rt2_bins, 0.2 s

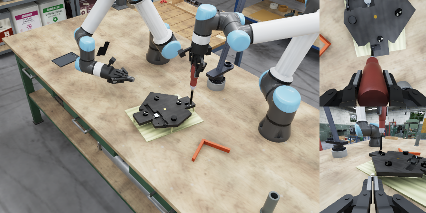R 418 -246 99, -50 86 -9, 86 51 0, 2. L 288 73 264, 3 -3 -100, -37 -93 2, 36. Camera 1241 849 1063, -53 -55 -64, -74 67 4

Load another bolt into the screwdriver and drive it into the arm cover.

0 128 128 128 128 128 128 255 128 128 134 128 128 128 176
